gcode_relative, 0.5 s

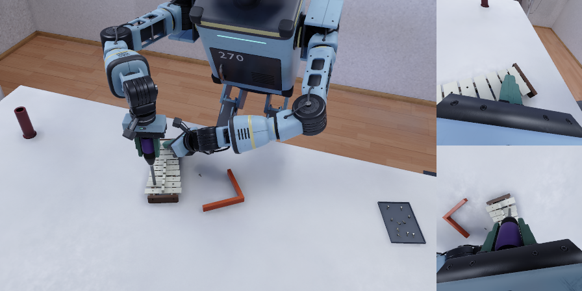R 627 -132 173, 1 1 -100, 26 -96 0, 38. L 452 -168 45, -21 -82 -53, -97 25 -1, 0. Base. Camera 1372 341 965, -70 -25 -67, -33 94 0

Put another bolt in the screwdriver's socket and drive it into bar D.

T1 G91 G1 X0.0 Y0.0 Z0.0 A0.0 B0.0 C0.0 S1.5
